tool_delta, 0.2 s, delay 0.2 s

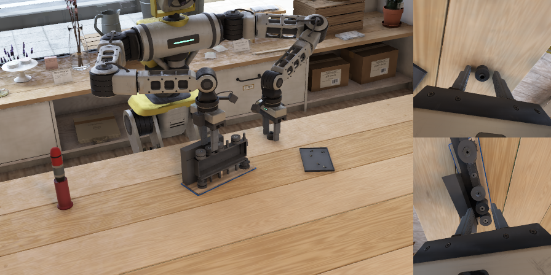R -24 846 1529, 1 100 0, 62 0 -78, 39. L 194 975 1815, 0 100 1, -51 0 86, 50. Base. Camera 1752, -2 47 88, 100 4 0

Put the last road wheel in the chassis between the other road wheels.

R500500489500500500500 L500500501500500500469 B500500500
